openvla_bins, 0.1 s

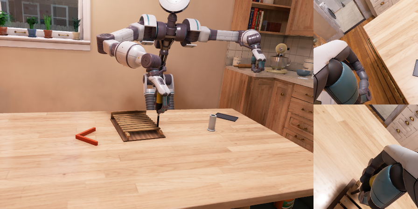R 13 21 1310, -19 92 34, 57 39 -72, 21, tips 21 39 153, 33 79 154, 9 81 154. L 698 -223 1740, -8 96 29, -29 -30 91, 0, tips 24 -50 133, 28 -64 135, 9 -54 88. Base. Camera 539, 8 -95 -29

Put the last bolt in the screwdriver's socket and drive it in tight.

128 128 128 128 128 128 13 128 128 128 128 128 128 128 128 128 128 128 128 128 128 128 0 128 128 128 128 128 128 128 128 128 128 128 128
